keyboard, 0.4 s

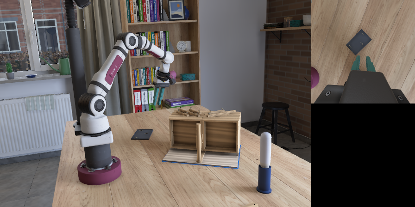R -14 336 1406, -26 95 16, 84 14 52, 18. Camera 523, -1 23 97, 100 6 0

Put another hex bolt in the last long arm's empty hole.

> a21 f24 w17 i1 q15 l5
